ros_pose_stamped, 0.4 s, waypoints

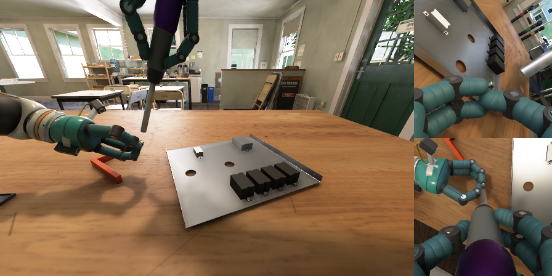R 468 79 260, -8 31 -95, 35 -88 -32, 19, tips 0 -19 145, 12 19 147, -12 17 146. L 467 136 87, 9 -94 -34, -59 -32 74, 0, tips 0 5 129, 12 -4 130, -12 -3 130. Base. Head 0 24. Camera 195 0 234, 91 0 -41, 0 -100 0
right_pose: {position: {x: 0.4682, y: 0.0790, z: 0.2596}, orientation: {x: -0.969, y: -0.183, z: 0.010, w: 0.163}}
right_gripper: {position: 0.0192}
right_thumb: {thumb_x: 0.0000, thumb_y: -0.0186, thumb_z: 0.1450}
right_index: {index_x: 0.0115, index_y: 0.0188, index_z: 0.1466}
right_middle: {middle_x: -0.0115, middle_y: 0.0168, middle_z: 0.1463}
left_pose: {position: {x: 0.4671, y: 0.1358, z: 0.0872}, orientation: {x: 0.784, y: -0.233, z: 0.215, w: 0.533}}
left_gripper: {position: 0.0000}
left_thumb: {thumb_x: 0.0000, thumb_y: 0.0052, thumb_z: 0.1285}
left_index: {index_x: 0.0115, index_y: -0.0036, index_z: 0.1299}
left_middle: {middle_x: -0.0115, middle_y: -0.0028, middle_z: 0.1298}
base: {forward: 0.0000, left: 0.0000, turn_left: 0.000}
head: {pan: 0.000, tilt: 0.420}

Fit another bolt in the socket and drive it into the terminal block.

right_pose: {position: {x: 0.4682, y: 0.0820, z: 0.2516}, orientation: {x: -0.970, y: -0.183, z: 0.010, w: 0.163}}
right_gripper: {position: 0.0046}
right_thumb: {thumb_x: 0.0000, thumb_y: 0.0119, thumb_z: 0.1285}
right_index: {index_x: 0.0115, index_y: -0.0076, index_z: 0.1355}
right_middle: {middle_x: -0.0115, middle_y: -0.0080, middle_z: 0.1354}
left_pose: {position: {x: 0.4670, y: 0.1357, z: 0.0872}, orientation: {x: 0.784, y: -0.233, z: 0.215, w: 0.533}}
left_thumb: {thumb_x: 0.0000, thumb_y: 0.0018, thumb_z: 0.1266}
left_index: {index_x: 0.0115, index_y: -0.0005, index_z: 0.1279}
left_middle: {middle_x: -0.0115, middle_y: 0.0000, middle_z: 0.1280}
head: {pan: 0.000, tilt: 0.422}
